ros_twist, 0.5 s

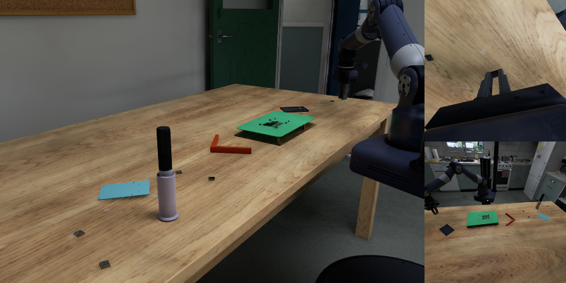R 574 -341 66, 0 0 -100, -97 24 0, 16. Base. Camera -450 1063 417, 79 -53 -33, -56 -83 -1

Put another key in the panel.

twist: {linear: {x: -0.020, y: 0.215, z: 0.036}, angular: {x: 0.01, y: -0.01, z: 1.03}}
gripper: {position: 0.013}
cmd_vel: {linear: {x: 0.000, y: 0.000}, angular: {z: 0.000}}
